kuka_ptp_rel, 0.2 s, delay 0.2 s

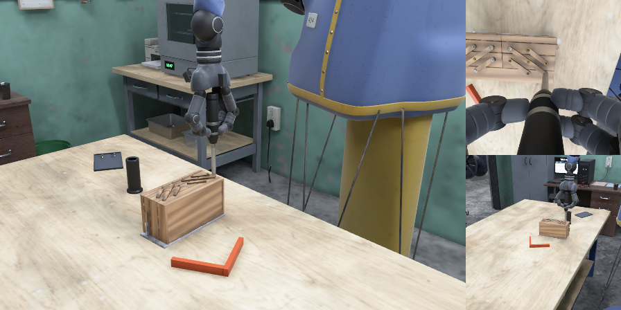R joints 120 8 -119 124 -49 10 -1, 542 112 232, 0 10 -100, -91 -40 -4, 16, tips 0 -24 159, 15 16 158, -15 13 160. Torso joints 717. Base. Camera 939 1100 593, -39 -85 -37, -91 41 0

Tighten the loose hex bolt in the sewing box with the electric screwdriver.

PTP_REL {A1 -0.19, A2 -0.11, A3 -0.08, A4 -0.13, A5 0.02, A6 -0.14, A7 -0.05}
GRIP(0.3)
